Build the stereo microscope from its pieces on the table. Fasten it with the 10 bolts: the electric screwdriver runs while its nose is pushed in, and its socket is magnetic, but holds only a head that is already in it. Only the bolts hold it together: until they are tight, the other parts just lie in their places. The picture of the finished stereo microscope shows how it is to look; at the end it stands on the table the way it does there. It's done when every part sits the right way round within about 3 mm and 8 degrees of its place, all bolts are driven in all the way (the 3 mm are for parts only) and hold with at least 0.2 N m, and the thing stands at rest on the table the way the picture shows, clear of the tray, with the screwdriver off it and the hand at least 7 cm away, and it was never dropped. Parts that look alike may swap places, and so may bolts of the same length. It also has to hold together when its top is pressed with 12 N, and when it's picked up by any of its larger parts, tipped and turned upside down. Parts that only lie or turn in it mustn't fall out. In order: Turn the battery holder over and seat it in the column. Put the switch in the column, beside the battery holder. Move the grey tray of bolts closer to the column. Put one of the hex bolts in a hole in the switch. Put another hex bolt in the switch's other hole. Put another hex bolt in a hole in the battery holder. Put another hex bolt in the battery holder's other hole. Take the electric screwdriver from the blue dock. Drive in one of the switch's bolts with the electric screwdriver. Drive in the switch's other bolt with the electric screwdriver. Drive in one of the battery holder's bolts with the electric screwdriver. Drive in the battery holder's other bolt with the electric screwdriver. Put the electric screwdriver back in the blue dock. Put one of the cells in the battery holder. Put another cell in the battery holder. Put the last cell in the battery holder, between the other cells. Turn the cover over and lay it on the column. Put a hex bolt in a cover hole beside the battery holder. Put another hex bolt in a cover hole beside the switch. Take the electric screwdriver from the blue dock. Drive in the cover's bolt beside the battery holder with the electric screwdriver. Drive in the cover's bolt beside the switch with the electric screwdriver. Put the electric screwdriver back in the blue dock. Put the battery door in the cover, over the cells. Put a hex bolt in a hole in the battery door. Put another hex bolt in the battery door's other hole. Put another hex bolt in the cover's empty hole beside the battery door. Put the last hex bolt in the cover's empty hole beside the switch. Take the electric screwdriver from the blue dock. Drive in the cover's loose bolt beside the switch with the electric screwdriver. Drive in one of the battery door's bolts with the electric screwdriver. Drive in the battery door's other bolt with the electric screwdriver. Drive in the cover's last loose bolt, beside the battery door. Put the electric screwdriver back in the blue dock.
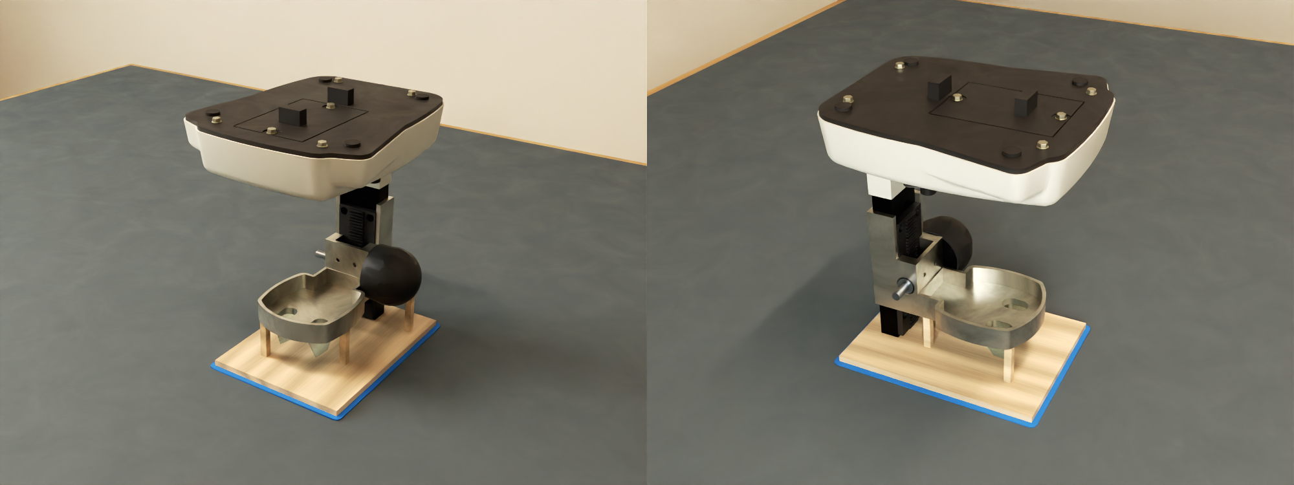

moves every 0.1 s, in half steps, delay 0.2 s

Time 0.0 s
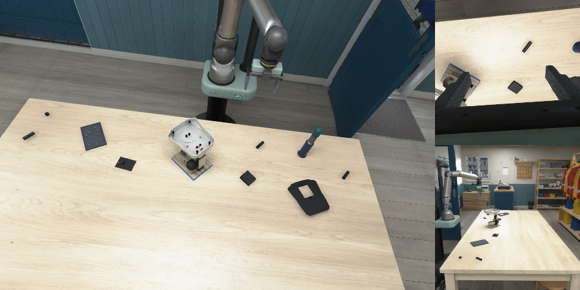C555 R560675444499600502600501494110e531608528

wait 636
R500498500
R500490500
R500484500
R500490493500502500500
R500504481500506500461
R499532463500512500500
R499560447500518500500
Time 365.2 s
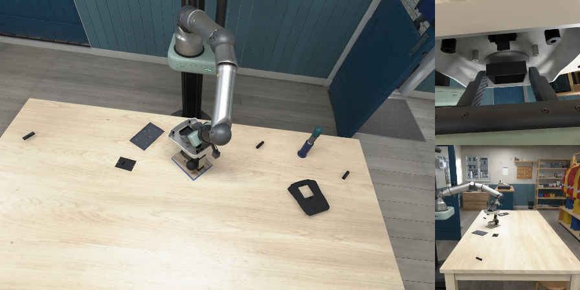C555 R489709406451571551430502429061e517637461

hold
hold
hold
hold
hold
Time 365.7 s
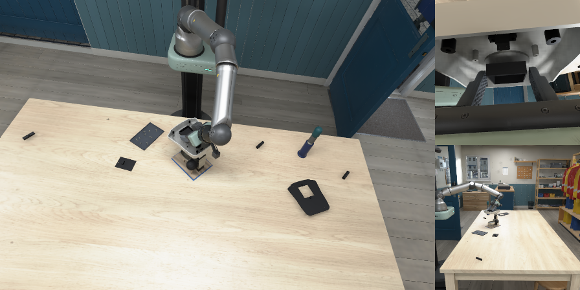C555 R489709406451571551430502429061e517637461

hold
hold
hold
hold
hold
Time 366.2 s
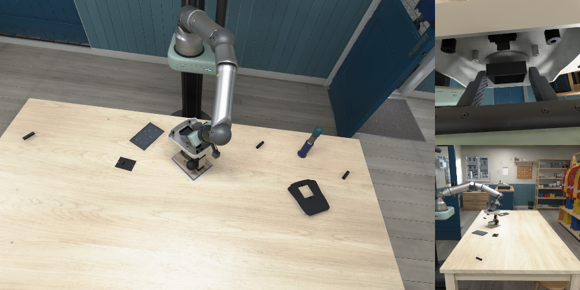C555 R489709406451571551430502429061e517637461

hold
hold
hold
hold
hold
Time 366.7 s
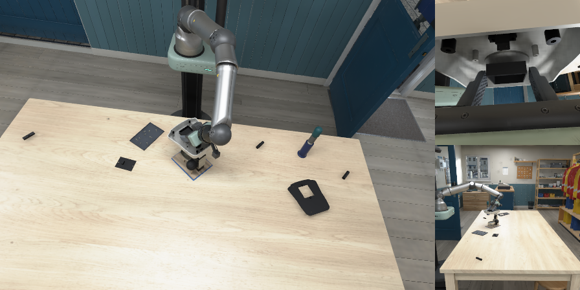C555 R489709406451571551430502429061e517637461

hold
hold
hold
hold
hold
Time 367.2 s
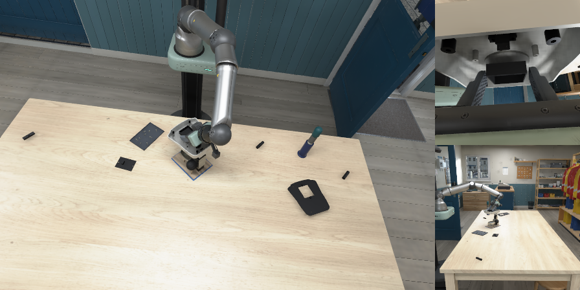C555 R489709406451571551430502429061e517637461

hold
hold
hold
hold
hold
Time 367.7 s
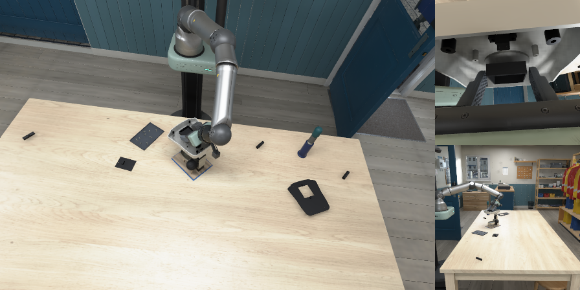C555 R489709406451571551430502429061e517637461

hold
hold
hold
hold
hold
